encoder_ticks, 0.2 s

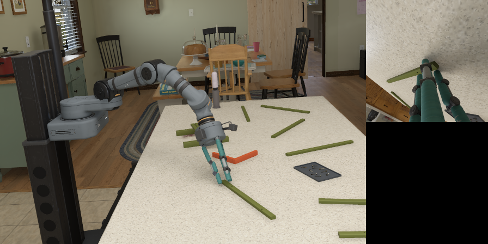R joints 0 33 64 61 -46 33 141, 704 -409 24, 26 -51 -82, -38 72 -57, 29. Torso joints 664. Base. Camera 720 -1812 631, -10 96 -27, 99 8 -8
2045,2420,2782,2745,1528,2420,3652,29,664,0,0,2048

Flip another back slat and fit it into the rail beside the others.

2044,2422,2792,2740,1524,2416,3658,29,664,0,0,2048
